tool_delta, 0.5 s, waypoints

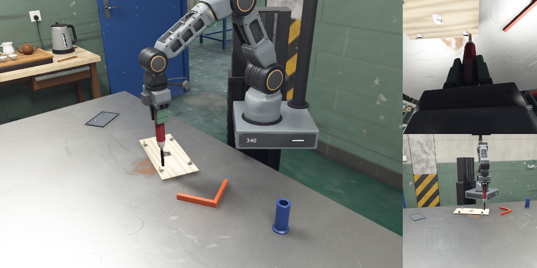R -143 487 1042, 3 100 2, 52 0 -85, 28. Base. Camera 1477, -1 47 88, 100 2 0

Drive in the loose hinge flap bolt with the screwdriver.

R508494502500500500472 B500500500
